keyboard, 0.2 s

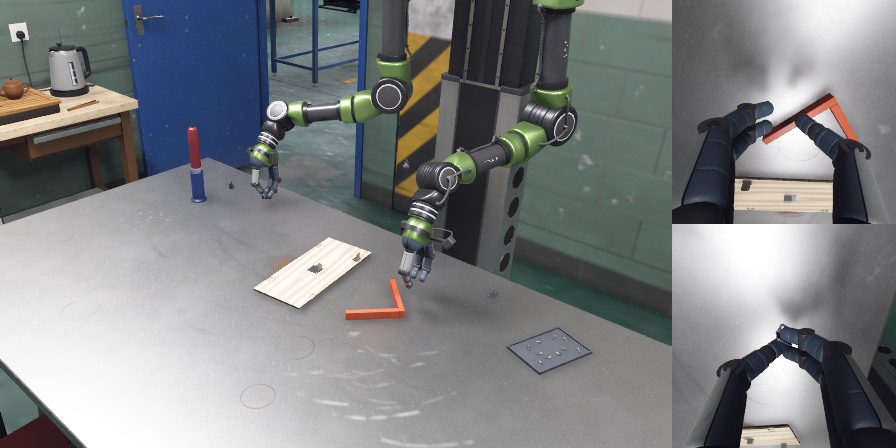R -198 796 1729, 2 99 -11, 72 6 69, 0, tips 0 -4 145, 12 5 146, -12 4 146. L 191 770 1225, 0 100 0, -59 0 -81, 24, tips 0 21 145, 12 -20 147, -12 -20 147. Base. Camera 836, 1 46 89, 100 -2 0

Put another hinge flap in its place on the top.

R> d10 r11 s31 q3
